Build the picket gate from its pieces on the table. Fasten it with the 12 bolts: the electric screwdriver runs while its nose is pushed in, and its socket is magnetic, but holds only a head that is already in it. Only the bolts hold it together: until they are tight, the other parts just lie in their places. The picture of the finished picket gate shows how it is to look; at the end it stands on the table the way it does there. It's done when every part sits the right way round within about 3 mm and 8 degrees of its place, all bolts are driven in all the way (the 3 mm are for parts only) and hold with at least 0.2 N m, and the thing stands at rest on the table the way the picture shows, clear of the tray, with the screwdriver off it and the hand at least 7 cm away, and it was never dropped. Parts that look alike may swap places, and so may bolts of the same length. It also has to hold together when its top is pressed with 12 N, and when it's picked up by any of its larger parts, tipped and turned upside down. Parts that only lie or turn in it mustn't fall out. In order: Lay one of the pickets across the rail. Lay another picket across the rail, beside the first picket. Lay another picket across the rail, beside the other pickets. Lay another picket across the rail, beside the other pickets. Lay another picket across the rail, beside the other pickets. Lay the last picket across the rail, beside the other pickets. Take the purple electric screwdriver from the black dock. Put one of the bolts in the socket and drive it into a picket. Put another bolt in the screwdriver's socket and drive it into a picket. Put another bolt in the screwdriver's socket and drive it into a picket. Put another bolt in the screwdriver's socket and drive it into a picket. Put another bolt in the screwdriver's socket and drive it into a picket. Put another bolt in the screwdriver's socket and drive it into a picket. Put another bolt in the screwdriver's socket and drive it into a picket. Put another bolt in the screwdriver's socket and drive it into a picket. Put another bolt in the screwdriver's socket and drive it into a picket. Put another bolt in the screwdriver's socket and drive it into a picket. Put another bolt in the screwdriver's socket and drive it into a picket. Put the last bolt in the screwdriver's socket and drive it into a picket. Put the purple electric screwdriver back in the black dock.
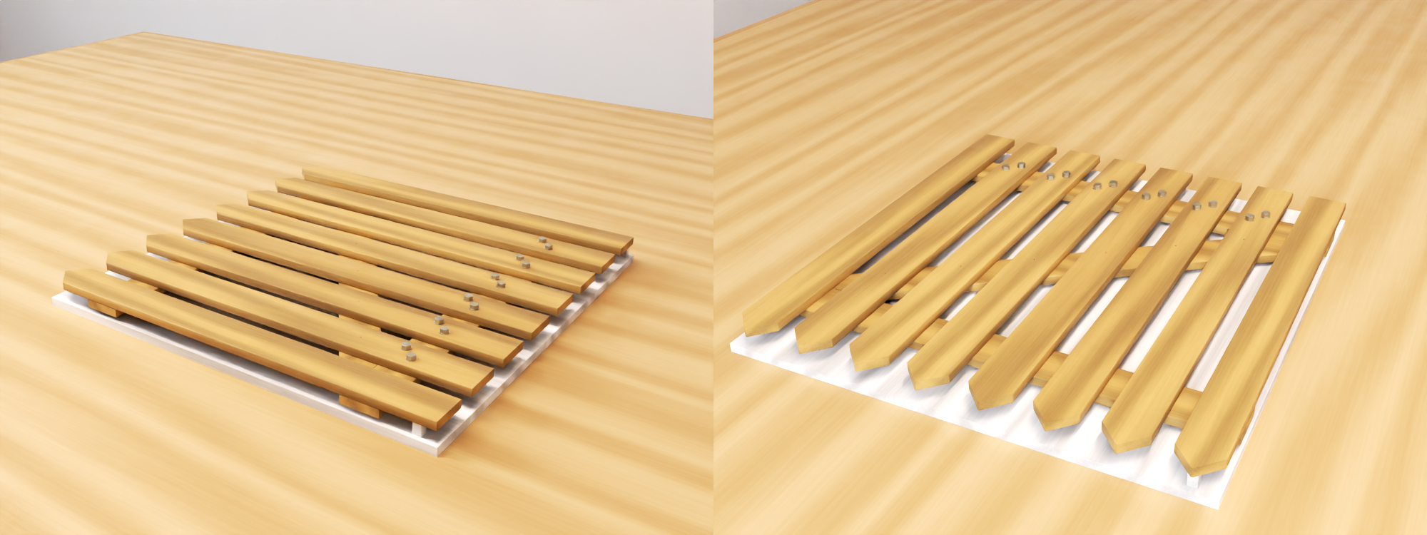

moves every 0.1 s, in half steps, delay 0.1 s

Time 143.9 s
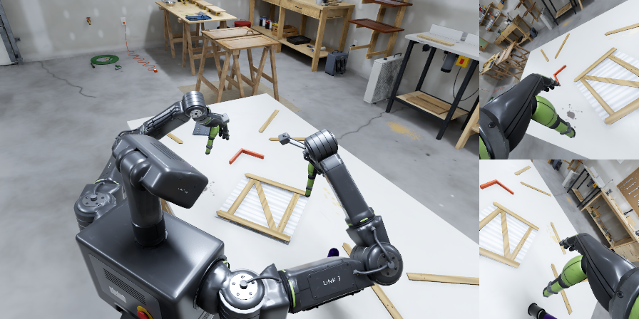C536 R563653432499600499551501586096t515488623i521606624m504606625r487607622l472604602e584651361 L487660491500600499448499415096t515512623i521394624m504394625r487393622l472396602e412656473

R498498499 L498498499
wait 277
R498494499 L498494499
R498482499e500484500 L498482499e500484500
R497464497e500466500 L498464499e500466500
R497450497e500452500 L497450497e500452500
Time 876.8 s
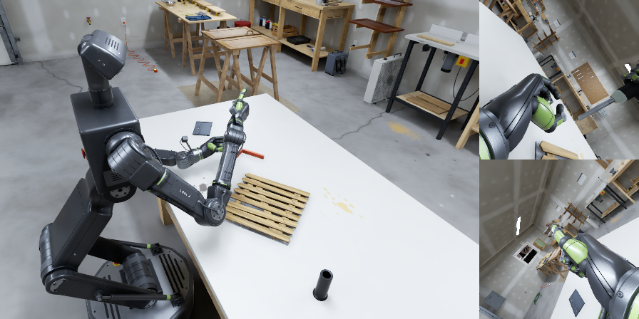C536 R498646552446489584584485552000t568593579i522537568m506532558r489529556l473537569e483695439 L495699553597486480481507402003t518466607i518439608m506456573r490460566l479461560e374714552

R546520453498508499500 L454480547522522521500
R546520453500508500500 L453480544522524521500
R549522452500508500500 L456480541523526519500
R551524451498508499500 L459482541524526517500
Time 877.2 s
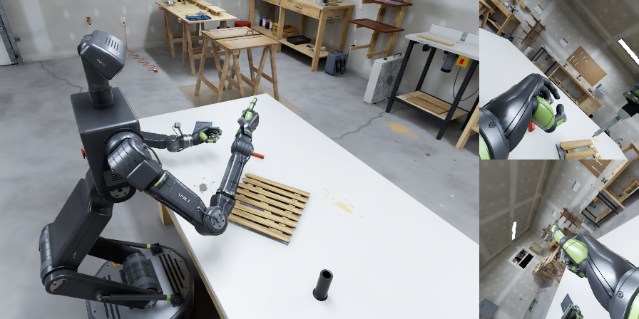C536 R509651542452489587587485547000t568593579i522537568m506532558r489529556l473537569e485693427 L485696562593505463463518409004t518466607i518439608m506456574r490460566l479461560e361703573

R548522451500508497500 L460484540524526515500
R548522451501506498500 L461484538523528513500
R548522451500506500500 L464486535524528512500
R545520451498508499500 L465486533524528509500
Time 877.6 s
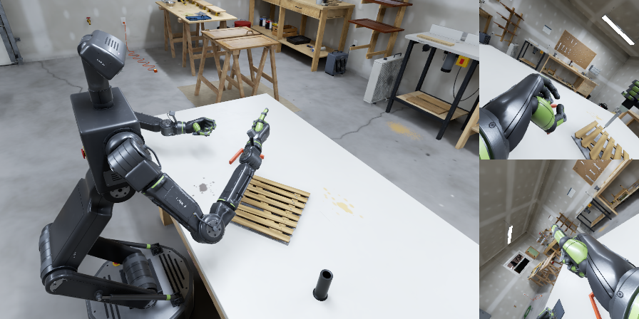C536 R520657532456489589590485542000t568593579i522537568m506532558r489529555l473537569e483694419 L477694570582523448443528423004t518466607i518439608m506456574r490460566l479461560e351685589

R546520453498508499500 L466486529525528507500
R549520452500508500500 L467490527526528509500
R548520451500508500500 L468492526528526507500
R548522451500508500500 L470490524529526506500
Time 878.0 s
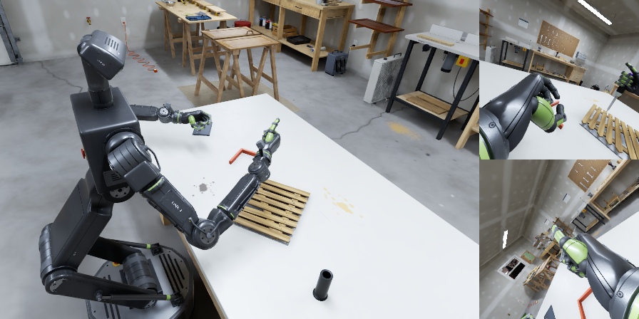C536 R532662521463489592592485536000t568593579i522537568m506532558r489529555l473537569e478697417 L468692577567541438426538445004t518466607i518439608m506456574r490460566l479461560e343683586

R548522451500508500500 L471490520529526506500
R548522451500508500500 L472492518529524506500
R548522451498508499500 L475492515531522507500
R548522451498508499500 L474492513532522508500e500462526
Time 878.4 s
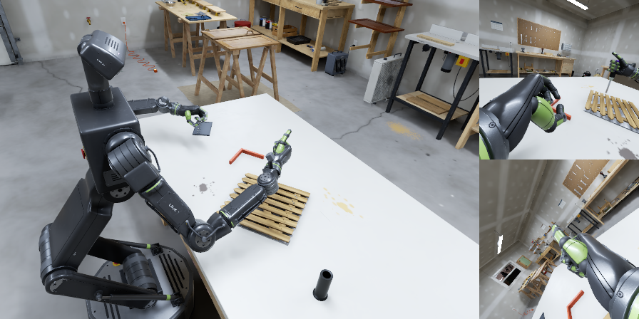C536 R542667512468488594594485531000t568593579i522537568m506532558r489529555l473537569e476699417 L462692581555555438417543465004t518466607i518439608m506456574r490460566l479461560e342682587

R548522451500508500500 L476494511532520508500
R545520454500508500500 L477494509532518511500
R537520461498506499500 L477494509533516514500
R528518469498504499500 L478496508533514514500
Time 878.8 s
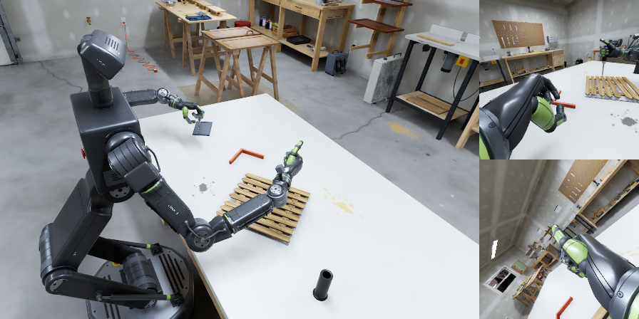C536 R553672503473488596596485525000t568593579i522537568m506532558r489529555l473537569e476699418 L457691584541574446410542488004t518466607i518439608m506456574r490460566l479461560e342674592

R515514481 L478498505533510514500
R505508491500502500500 L479496503533508517500
R500502497 L480496502533506519500
R500502497 L482498500532506521500
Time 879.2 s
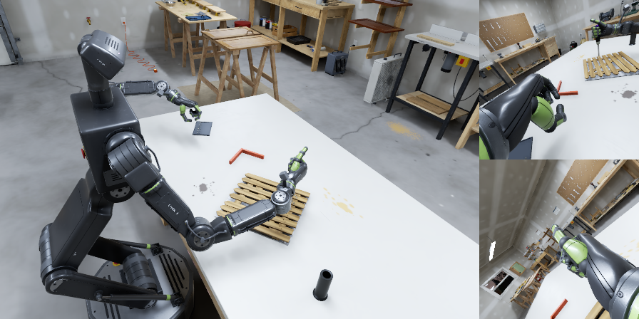C536 R556676500475488596596484524000t568593579i522537568m506532558r488529555l473537569e476699419 L452692586526590466405530506004t518466607i518439608m506456574r490460566l479461560e341658598

L483500499531504523500
R498500499 L484500497531502523500
L484500497531500523500
R498500499 L484502497528498523500
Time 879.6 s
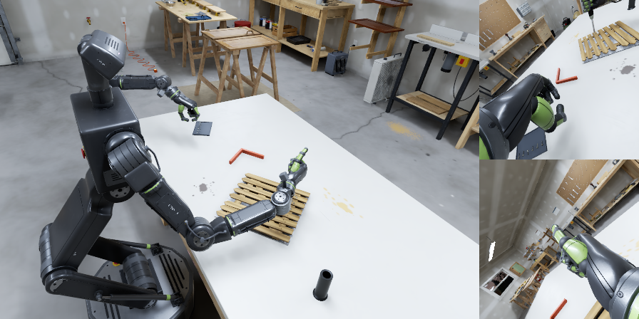C536 R556676500475488596596485523000t568593579i522537568m506532558r488529555l473537569e476699419 L448693587511598485402513512004t518466607i518439608m506456574r490460566l479461560e343653600

L486500499522498518500
R498498499 L491498498514498511500
L494498498508500506500
hold
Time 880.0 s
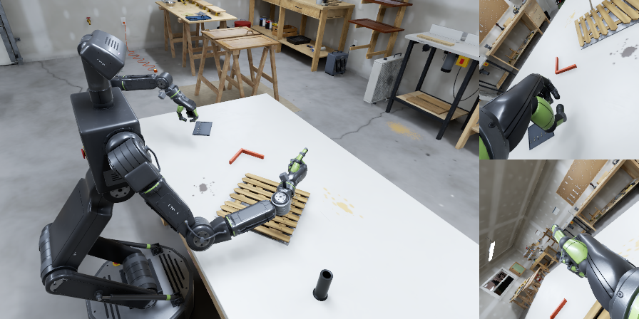C536 R556677499475488596596485523000t568593579i522537568m506532558r489529555l473537569e476699419 L446693588500600498401500511004t518466607i518439608m506456574r490460566l479461560e347656601

hold
L498498499
R498498499
hold
hold
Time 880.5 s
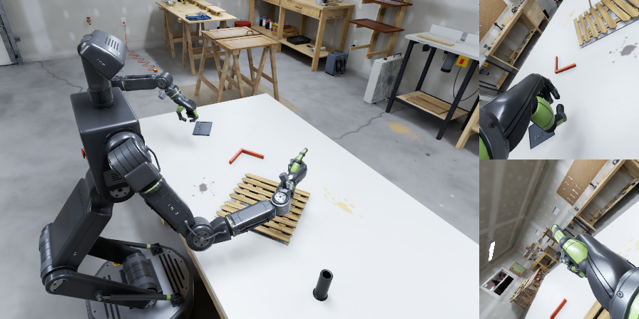C536 R556677500475488596596485523000t568593579i522537568m506532558r489529555l473537569e476699419 L445694588499600499401499512004t518466607i518439608m506456574r490460566l479461560e347656602

hold
hold
hold
hold
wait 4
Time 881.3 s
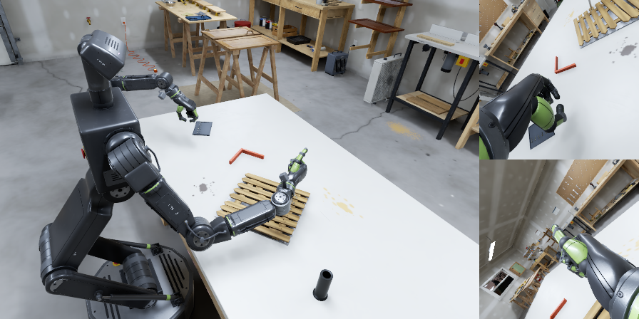C536 R556677500475488596596485523000t568593579i522537568m506532558r489529555l473537569e476700419 L445694588499600499401499512004t518466607i518439608m506456574r490460566l479461560e347656602

hold
hold
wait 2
R500500500
hold
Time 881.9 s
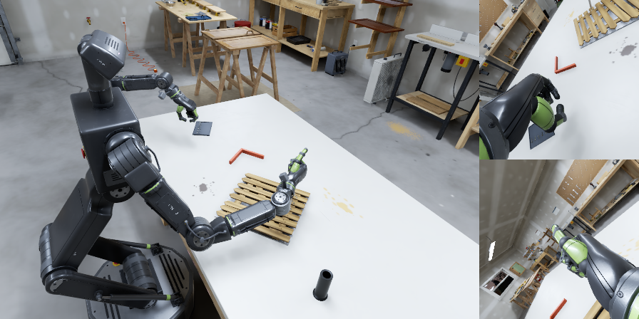C536 R556677500475488596596485523000t568593579i522537568m506532558r489529555l473537569e476700419 L445694588499600499401499512004t518466607i518439608m506456574r490460566l479461560e347656602

hold
R500498497
hold
hold
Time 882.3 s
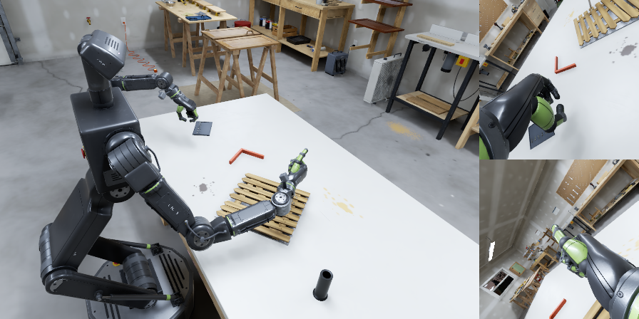C536 R556678500475488596596485523000t568593579i522537568m506532558r488529555l473537569e476700420 L445694588499600499401499512004t518466607i518439608m506456574r490460566l479461560e347656602

hold
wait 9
R498498499
R498502499
R497506500
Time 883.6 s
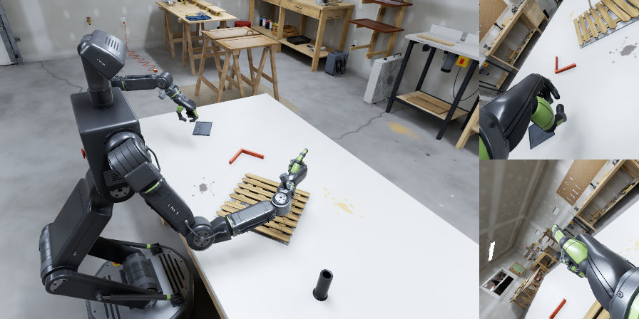C536 R556678500475488596596485523000t568593579i522537568m506532558r489529555l473537569e476700420 L445694588499600499401499512004t518466607i518439608m506456574r490460566l479461560e347656602

R498506499e501498496
R497504497
R498504496
R498506499
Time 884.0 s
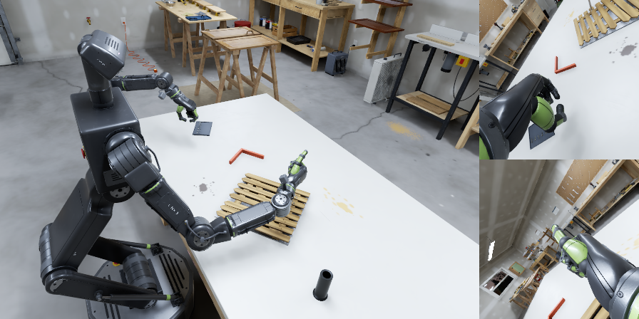C536 R556680500475488596596484523000t568593579i522537568m506532558r488529555l473537569e476700419 L446694588499600499401499512004t518466607i518439608m506456574r490460566l479461560e347656602

R498508499
R498510499
R498498499
hold
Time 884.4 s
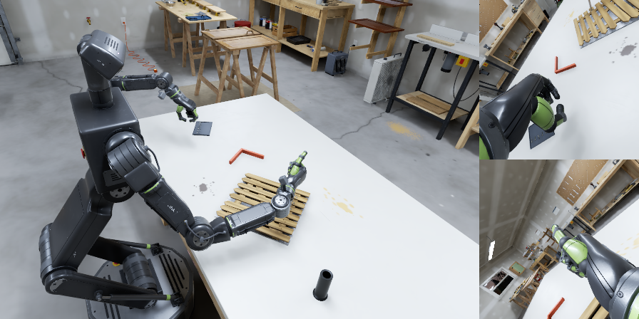C536 R556680500475489596596484524000t568593579i522537568m506532558r489529555l473537569e476700420 L445694588499600499401500512004t518466607i518439608m506456574r490460566l479461560e347656602

hold
hold
hold
hold
hold
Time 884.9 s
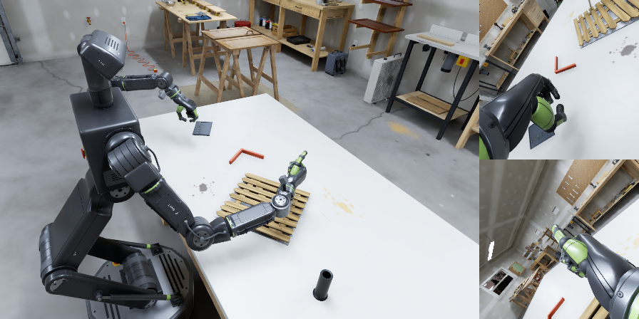C536 R556680500475489596596484524000t568593579i522537568m506532558r488529555l473537569e476700420 L445694588499600499401500512004t518466607i518439608m506456574r490460566l479461560e347656602

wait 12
R500500497
R498504499
R498506499
R498508499
R500508500
hold
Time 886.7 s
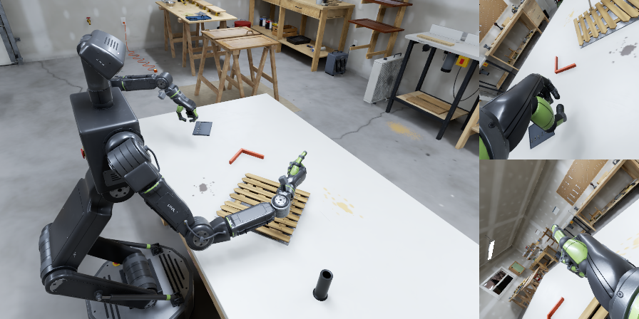C536 R556681500475489596596484524000t568593579i522537568m506532558r489529555l473537569e476700420 L445694588499600499401500512004t518466607i518439608m506456574r490460566l479461560e347656602

R498506499
hold
hold
hold
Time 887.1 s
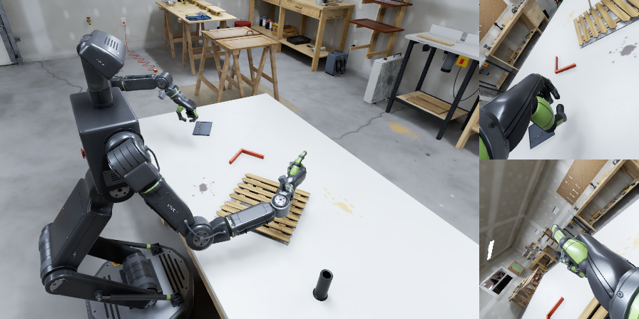C536 R556681500475490596596484524000t568593579i522537568m506532558r489529555l473537569e476700420 L445694588499600499401500512004t518466607i518439608m506456574r490460566l479461560e347656602

Re491512524
R500506497
R498508499
R500508497
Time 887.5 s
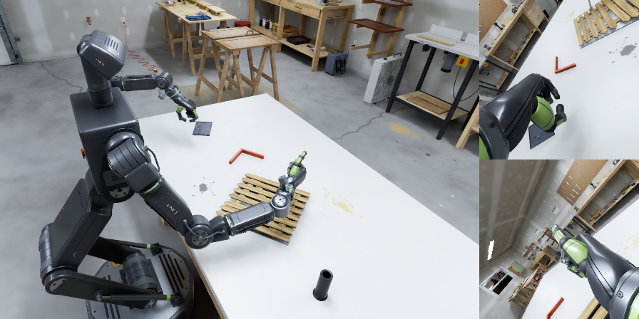C536 R556681500475490596596484524000t568593579i522537568m506532558r489529555l473537569e475701423 L445694588499600499401500512004t518466607i518439608m506456574r490460566l479461560e347656602

R500508497
R500508497
hold
R501510498
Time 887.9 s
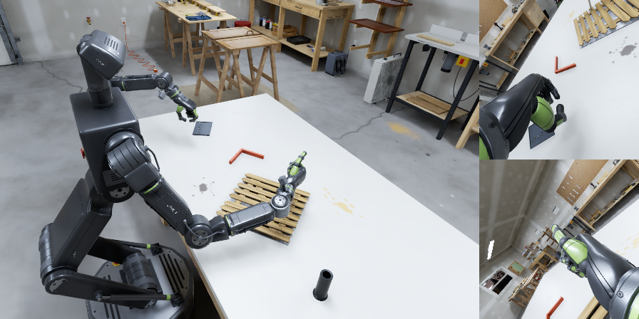C536 R556681500475490596596484524000t568593579i522537568m506532558r489529555l473537569e475701423 L445694588499600499401500512004t518466607i518439608m506456574r490460566l479461560e347656602

hold
R500508497
hold
R500510497
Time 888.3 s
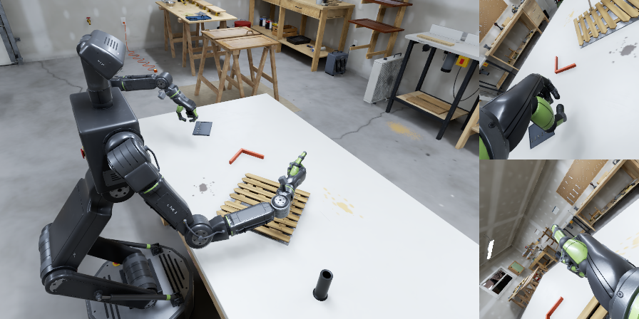C536 R556682500475490596596484524000t568593579i522537568m506532558r489529555l473537569e475701423 L445694588499600499401500512004t518466607i518439608m506456574r490460566l479461560e347656602

hold
hold
hold
R500510497
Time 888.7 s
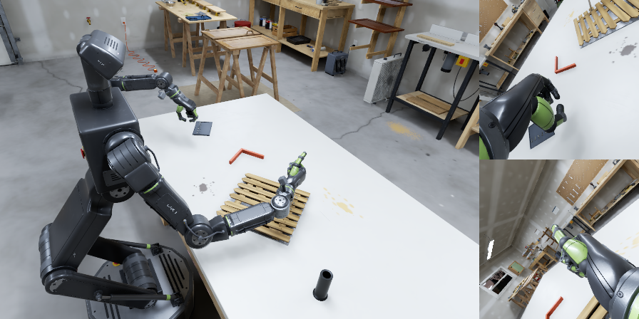C536 R556682500475490596596484524000t568593579i522537568m506532558r489529555l473537569e475701423 L445694588499600499401500512004t518466607i518439608m506456574r490460566l479461560e347656602

hold
hold
hold
hold
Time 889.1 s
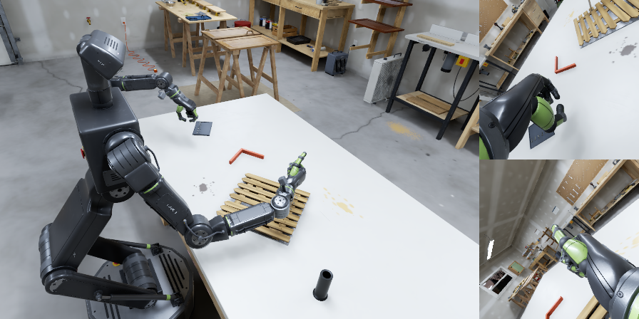C536 R556682500475490596596484524000t568593579i522537568m506532558r489529555l473537569e474701423 L445694588499600499401500512004t518466607i518439608m506456574r490460566l479461560e347656602

R500510497
hold
hold
hold
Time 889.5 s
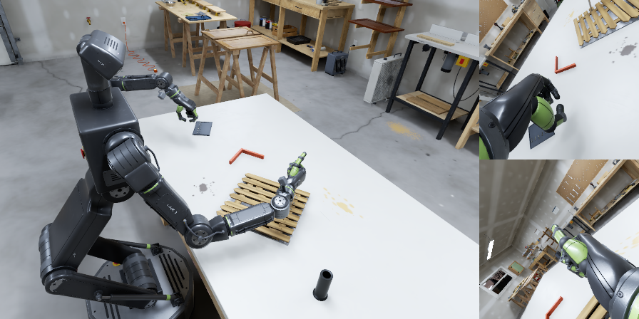C536 R556682500475490596596484524000t568593579i522537568m506532558r489529555l473537569e474701423 L445694588500600499401500512004t518466607i518439608m506456574r490460566l479461560e347656602

R501510498
hold
hold
hold
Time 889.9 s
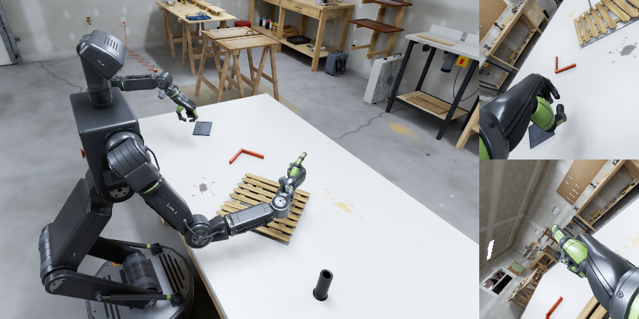C536 R556682500475490596596484524000t568593579i522537568m506532558r489529555l473537569e475701423 L445694588500600499401500512004t518466607i518439608m506456574r490460566l479461560e347656602

hold
hold
R500510497
hold
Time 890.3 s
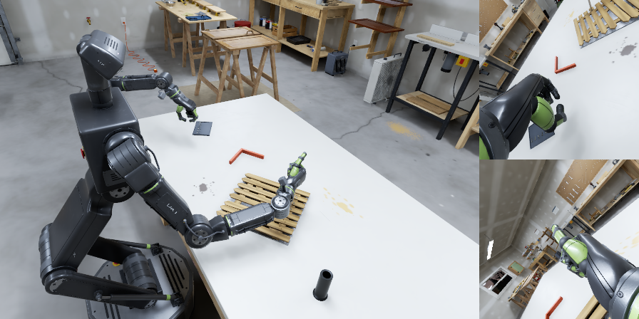C536 R556682500475490596596484524000t568593579i522537568m506532558r489529555l473537569e475701423 L445694588500600499401500512004t518466607i518439608m506456574r490460566l479461560e347656602

hold
hold
hold
hold
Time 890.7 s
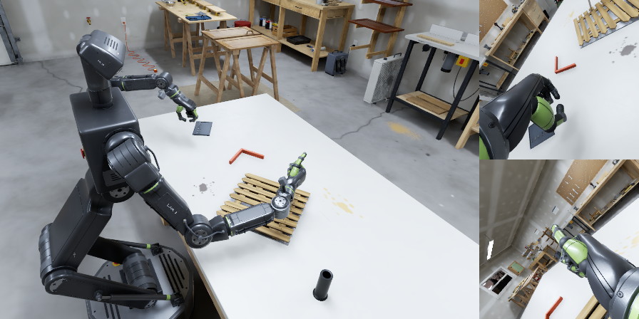C536 R556682500475490596596484524000t568593579i522537568m506532558r489529555l473537569e474701423 L445694588500600499401500512004t518466607i518439608m506456574r490460566l479461560e347656602

R498510499
Rr500503496
Ri501501495l500500497
hold
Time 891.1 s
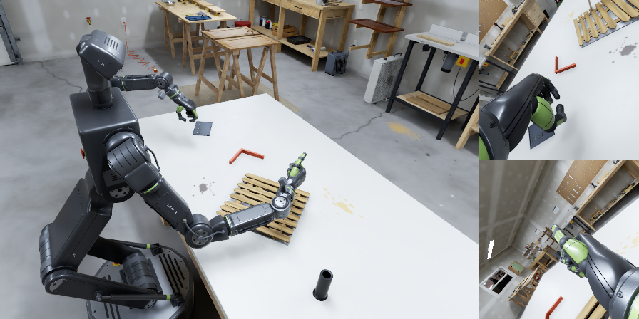C536 R556683500474490596596484524000t568593579i522536568m506531558r489529555l473536569e474701423 L445694588500600499401500512004t518466607i518439608m506456574r490460566l479461560e347656602

hold
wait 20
R500504497
R501482496
R501462493
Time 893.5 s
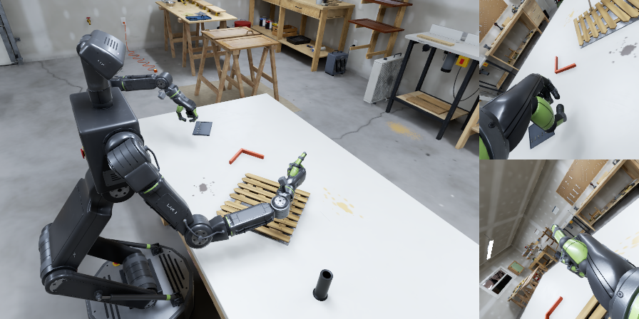C536 R556682500475490596596484524000t568593579i522536568m506531558r489529555l473536568e474701423 L445694588499600499401500512004t518466607i518439608m506456574r490460566l479461560e347656602

R501464493
hold
hold
hold
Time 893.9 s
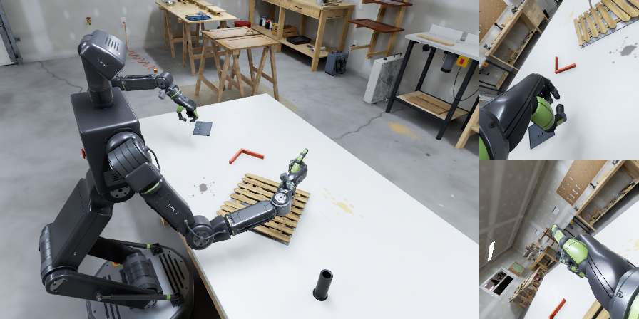C536 R556677499475489596596485523000t568593579i522536568m506531558r489529555l473536568e475700422 L446693588499600499401500512004t518466607i518439608m506456574r490460566l479461560e347656602

hold
hold
hold
R498496499
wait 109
R497496500 L499500502500498500500t500499499i500501499
R495490503 L499504507500494500500t501493497i501507497m500500499r500500499l500500498
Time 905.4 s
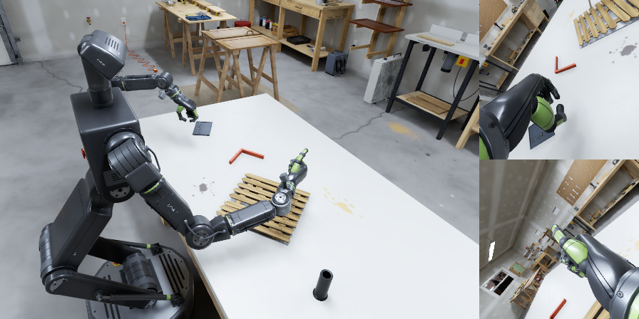C536 R556677499475488596596485523000t568593579i522536568m506531558r489529555l473536568e475701422 L446694588499600499401499512004t518466607i518439608m506456574r490460566l479461560e347656602

R488484508498498499500 L499510517500486500500t501486493i502513493m500500497r500500497l500500497
R478474518498494499500 L499516530501476498500t503481489i504517489m500500497
R467470527499492502500 L501522540501468498500t502485491i503513492m500500497r500500497l500500497
R458464535500492500500 L500526544501464498500t501488493i502511495m500500497r500500497
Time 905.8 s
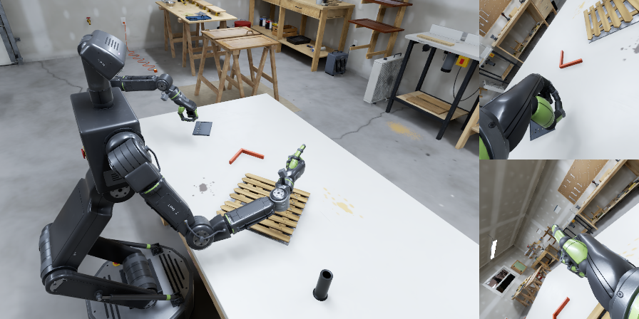C536 R552673503471488595595485527000t568593579i522536568m506531558r489529555l473536568e475700421 L446697594500600499400500495000t518458603i519447604m506456570r491460563l479461557e346656601

R454464537498490499500 L500528547500462500500t501489494i502510495m500500497r500500497l501499498
R454464537498490499500 L499528548501462498500t499505502i499497503m500501504r500500502l500500502
R455464536500490500500e508492494 L501530550501462498500m500500506
R455464536500490500500 L500530547503462500500m500500505
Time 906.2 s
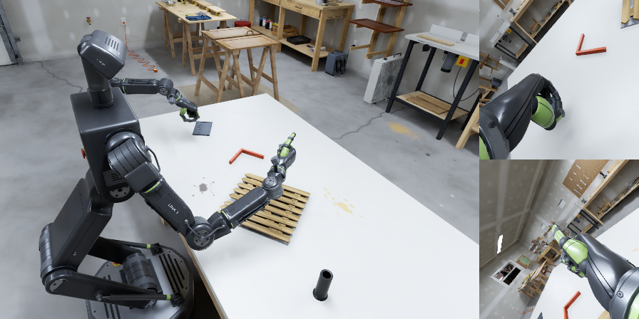C536 R542666512465489593593485534000t568593579i522536568m506531558r489529555l473536568e476700420 L446704605501600499405500467000t518460605i519445607m506457572r491460563l479461557e346658600

R455464536498490499500 L500528547503460500500t500502501r500500502l500500502
R455466539498490499500 L502528548501460498500
R455466539500490500500 L502530548501462498500r499500502l500500502
R454466537500490500500 L502528545503462500500
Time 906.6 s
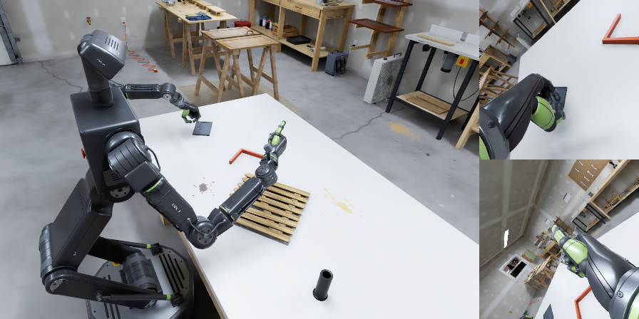C536 R532659520458489590590485540000t568593579i522536568m506531558r489529555l473536568e478698421 L447711616501600500419501441000t517463606i519444608m506457574r490460565l479461559e349666599

R454464537498490499500 L502528545503462500500
R455464536498490499500 L500528547500462500500
R457464537500490500500 L500530547500462500500
R457466537500492500500 L502528545503462500500
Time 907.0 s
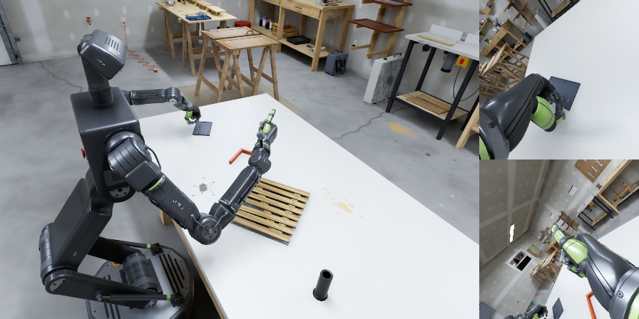C536 R522652529451489587587485547000t568593579i522536568m506531558r489529555l473536568e481696423 L447718626501600500439501421000t517463606i519444608m506457574r490460566l479461560e354674597

R456464534500492497500 L500528544503462500500
R456466534498490499500e520482516 L500528547503462500500
R457466537500490500500 L500528547503462500500
R457466537500490500500 L500528547503462500500
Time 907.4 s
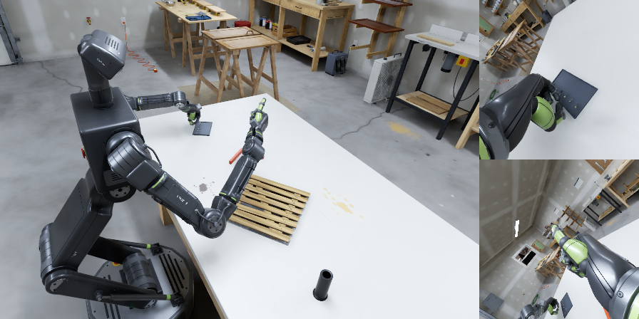C536 R514646536446489583584485552000t568593579i522536568m506531558r489529555l473536568e484694426 L447724636501600502460502408000t517463606i519444608m506457574r490460566l479461560e360679595

R454464537498490499500 L502528545501462498500
R455464536498490499500 L501526542501464498500
R455464536500490500500 L501524537503468500500
R456464534500490500500 L500518526502478501500
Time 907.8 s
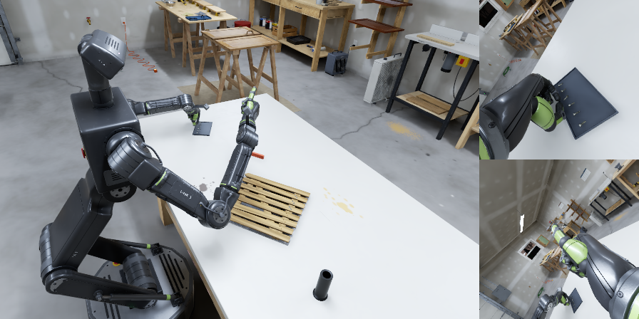C536 R504639544440489579580485558000t568593579i522536568m506531558r489529555l473536568e487691432 L447730646501600502487502401000t517463606i519444608m506457574r490460566l479461560e369684593

R455464536500490497500 L501512514500488500500
R458464535500490497500 L501506506501494498500
R458464535498490499500 L500502500
R459466534500492500500 L500500497
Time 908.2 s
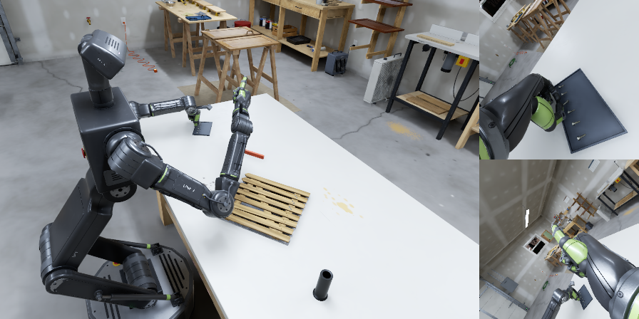C536 R495632552434489574575485564000t568593579i522536568m506531558r489529555l473536568e489687441 L448733649501600503496503400000t517463606i519444608m506457574r490460566l479461560e374686592

R463470529500492500500 L498500496
R472478521 L498500496
R481484510498498499500 L500498497
R490492502
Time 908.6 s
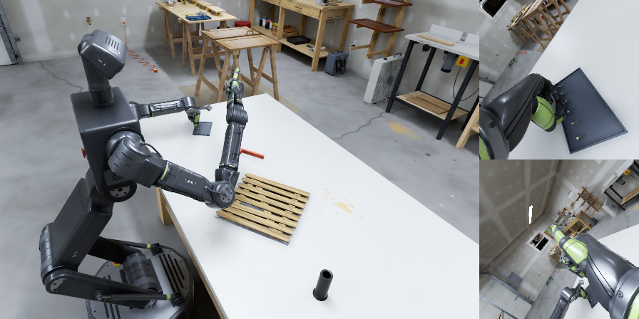C536 R488627559431489571572485568000t568593579i522536568m506531558r489529555l473536568e490684448 L447734649501600503496503400000t517463606i519444608m506457574r490460566l479461560e374686592

hold
hold
hold
hold
hold
R498496496
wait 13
Lt500496500i501505500
L503496497
